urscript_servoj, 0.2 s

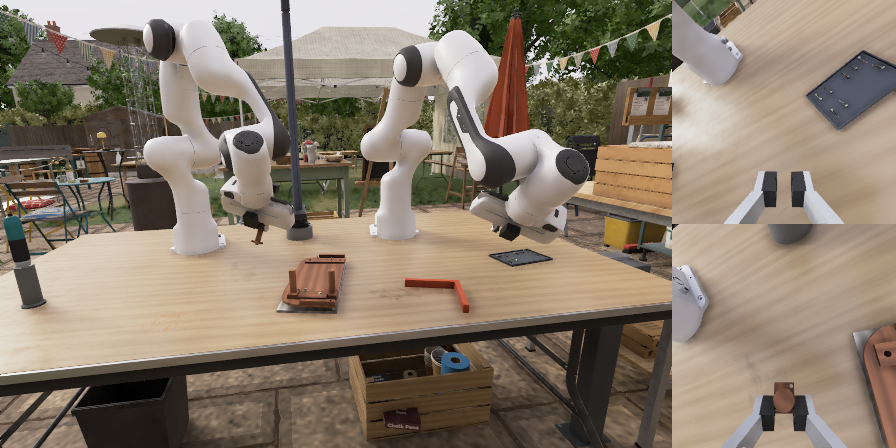R joints 42 4 -7 146 21 60 -133, 318 -118 135, -54 0 -84, 38 89 -25, 14. L joints -1 32 -14 108 -6 89 -46, 491 506 126, -76 3 -65, 36 85 -39, 11. Camera 1301 -38 380, -96 13 -25, 14 99 -3
servoj([0.7406, 0.0659, -0.1222, 2.5482, 0.3750, 1.0423, -2.3263]) # right
rq_move(209) # right
servoj([-0.0140, 0.5506, -0.2388, 1.8923, -0.1064, 1.5453, -0.7977]) # left
rq_move(219) # left

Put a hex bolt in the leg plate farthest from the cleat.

servoj([0.7772, 0.2025, -0.1339, 2.4023, 0.5920, 1.1709, -2.5776]) # right
rq_move(254) # right
servoj([-0.0329, 0.6087, -0.3110, 1.8732, -0.0960, 1.5123, -0.6079]) # left
